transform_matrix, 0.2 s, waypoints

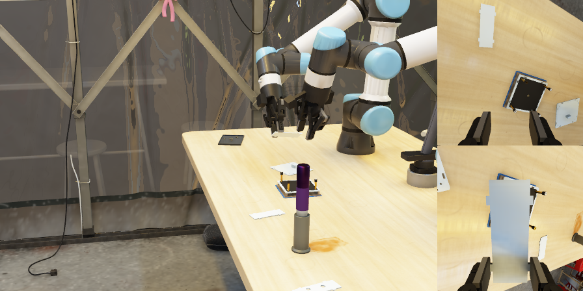R 461 -146 178, 0 60 -80, -21 79 58, 39. L 461 158 252, 9 -34 -94, 32 -88 35, 39. Camera 980 1712 656, -16 -95 -27, -99 17 -1
right matrix: -0.978 -0.210 0.004 0.461 -0.166 0.785 0.597 -0.146 -0.128 0.583 -0.803 0.178; gripper: 0.039
left matrix: 0.942 0.323 0.091 0.461 0.335 -0.880 -0.337 0.158 -0.029 0.348 -0.937 0.252; gripper: 0.039

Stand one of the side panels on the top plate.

right matrix: -0.998 -0.063 0.002 0.444 -0.045 0.737 0.675 -0.112 -0.044 0.673 -0.738 0.193; gripper: 0.032
left matrix: 0.970 0.236 0.060 0.446 0.238 -0.859 -0.453 0.111 -0.055 0.454 -0.889 0.249; gripper: 0.035
